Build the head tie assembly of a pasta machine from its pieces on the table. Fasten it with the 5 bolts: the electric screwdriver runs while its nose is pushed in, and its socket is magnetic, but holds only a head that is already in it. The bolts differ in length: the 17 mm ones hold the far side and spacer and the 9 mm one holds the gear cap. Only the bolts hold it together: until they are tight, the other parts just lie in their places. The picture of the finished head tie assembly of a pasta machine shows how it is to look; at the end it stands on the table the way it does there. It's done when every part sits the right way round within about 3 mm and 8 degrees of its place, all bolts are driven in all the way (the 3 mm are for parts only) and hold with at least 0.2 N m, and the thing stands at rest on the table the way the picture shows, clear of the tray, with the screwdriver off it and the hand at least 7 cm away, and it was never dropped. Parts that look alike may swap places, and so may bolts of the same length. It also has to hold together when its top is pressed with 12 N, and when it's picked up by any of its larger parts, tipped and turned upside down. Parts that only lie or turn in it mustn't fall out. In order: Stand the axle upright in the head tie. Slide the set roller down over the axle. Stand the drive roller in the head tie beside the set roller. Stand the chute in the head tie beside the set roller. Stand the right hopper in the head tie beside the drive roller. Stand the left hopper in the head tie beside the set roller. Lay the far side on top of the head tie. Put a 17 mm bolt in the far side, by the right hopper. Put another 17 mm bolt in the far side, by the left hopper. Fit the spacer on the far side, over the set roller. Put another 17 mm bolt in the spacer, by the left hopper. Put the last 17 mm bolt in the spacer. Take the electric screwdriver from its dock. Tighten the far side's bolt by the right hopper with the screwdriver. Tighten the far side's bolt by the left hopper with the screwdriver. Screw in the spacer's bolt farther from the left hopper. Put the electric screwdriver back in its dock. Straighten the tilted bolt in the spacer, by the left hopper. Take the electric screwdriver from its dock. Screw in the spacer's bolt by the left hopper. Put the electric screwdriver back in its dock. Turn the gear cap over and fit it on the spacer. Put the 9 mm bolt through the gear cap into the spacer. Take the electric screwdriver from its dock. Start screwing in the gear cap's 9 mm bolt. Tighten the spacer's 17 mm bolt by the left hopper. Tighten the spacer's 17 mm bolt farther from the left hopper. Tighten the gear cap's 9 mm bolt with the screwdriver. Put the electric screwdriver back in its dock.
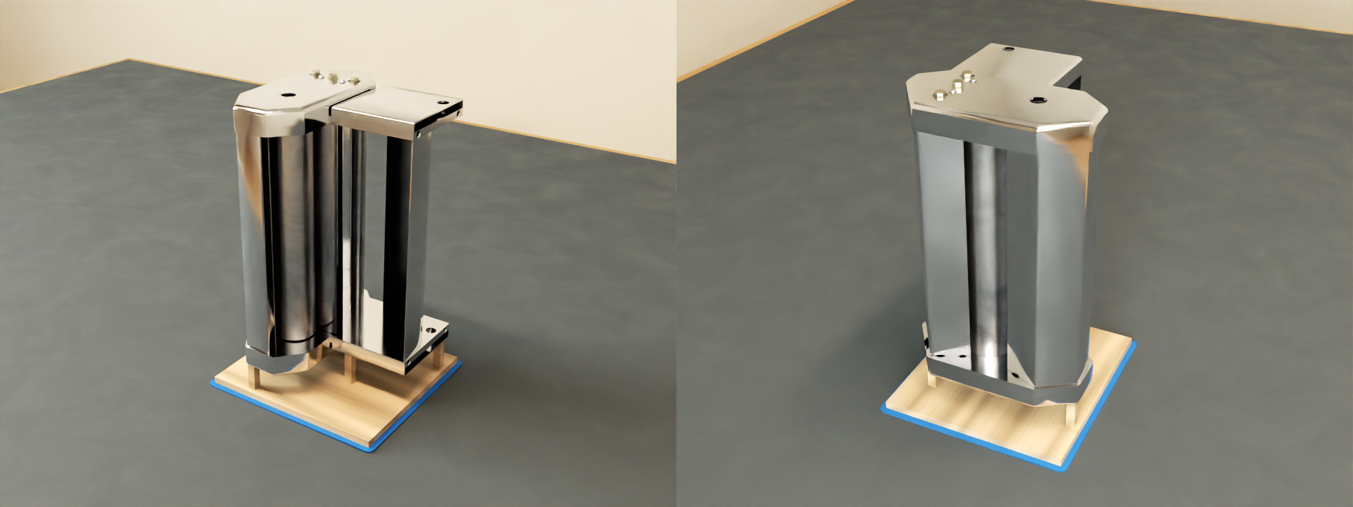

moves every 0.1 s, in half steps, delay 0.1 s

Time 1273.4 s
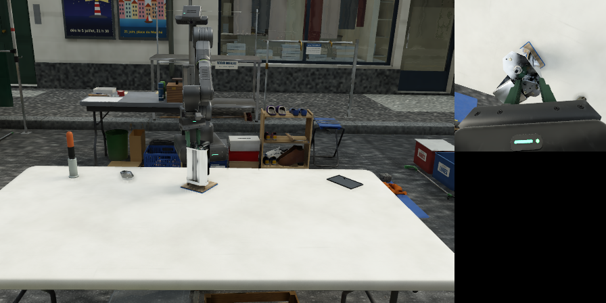C518 R466635696504600502411504454037e472520768

hold
hold
hold
hold
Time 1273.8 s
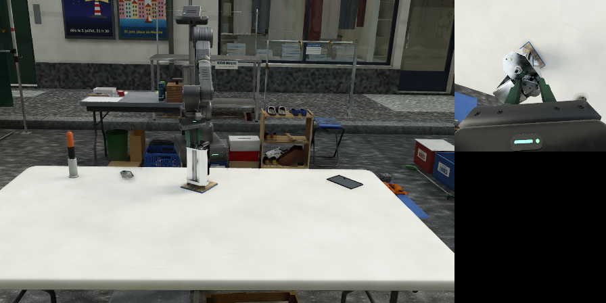C518 R466635696504600502411504454037e472520768

hold
hold
hold
hold
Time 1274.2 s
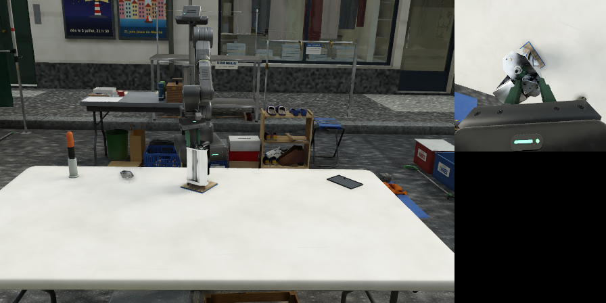C518 R466635695504600502411504454037e472520768

hold
hold
hold
hold
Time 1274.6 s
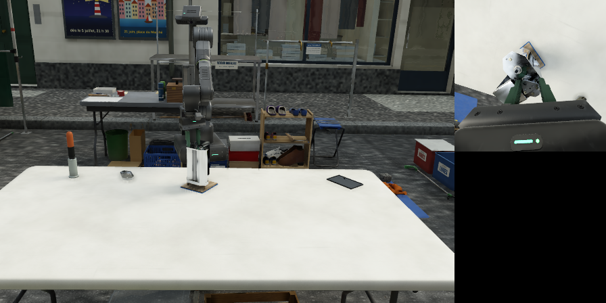C518 R466635695504600502411504454037e472520768

hold
hold
hold
hold
